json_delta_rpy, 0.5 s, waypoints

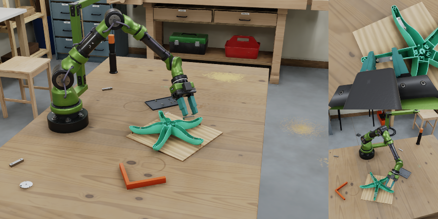R 509 85 78, 43 -52 -73, -67 -73 12, 39. Camera 788 -1380 809, -23 87 -44, 97 25 -1

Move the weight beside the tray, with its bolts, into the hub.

{"arm": {"position": {"x": 5.8, "y": -5.2, "z": -7.5}, "grip": 0.38}}
